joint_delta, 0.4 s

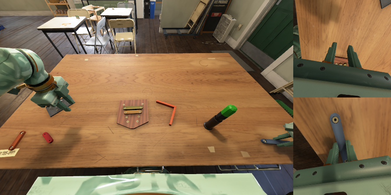R joints 121 103 -137 81 110 -74 -84, 271 -668 22, 0 0 -100, 99 -10 0, 20. L joints 51 67 -35 124 131 -136 10, 400 338 182, 0 0 -100, 100 4 0, 29. Torso joints 280. Base. Camera 164 -1 547, 60 -1 -80, -1 -100 0

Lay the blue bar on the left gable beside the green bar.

R479535621542512373555496 L488494502495487504493500 T505 B500500500
